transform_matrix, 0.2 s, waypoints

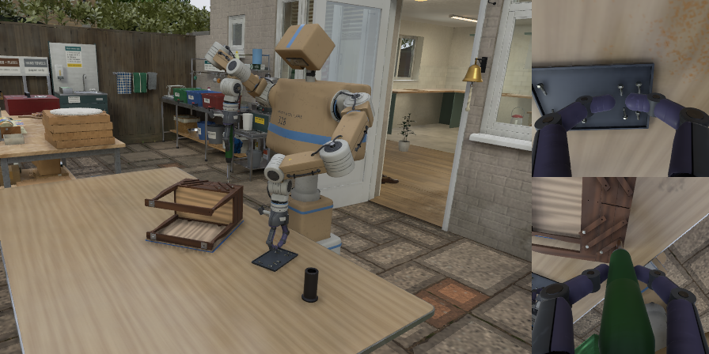R 320 -122 319, 1 -4 -100, -70 -71 2, 23, tips 0 -19 145, 0 21 146. L 330 238 22, 0 1 -100, -94 -34 0, 10, tips 0 13 130, 0 -13 131. Base. Camera 1124 1257 654, -56 -78 -28, -82 57 4
right matrix: 0.710 -0.705 0.007 0.320 -0.704 -0.709 -0.042 -0.122 0.034 0.024 -0.999 0.319; gripper: 0.023; thumb: 0.000 -0.019 0.145; index: 0.000 0.021 0.146
left matrix: 0.343 -0.939 0.002 0.330 -0.939 -0.343 0.008 0.238 -0.006 -0.005 -1.000 0.022; gripper: 0.010; thumb: 0.000 0.013 0.130; index: 0.000 -0.013 0.131
base: 0.000 0.000 0.000

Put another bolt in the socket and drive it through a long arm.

right matrix: 0.710 -0.705 0.007 0.320 -0.704 -0.709 -0.042 -0.121 0.034 0.025 -0.999 0.318; gripper: 0.008; thumb: 0.000 0.008 0.132; index: 0.000 -0.020 0.122
left matrix: 0.343 -0.939 0.002 0.330 -0.939 -0.343 0.007 0.238 -0.006 -0.005 -1.000 0.022
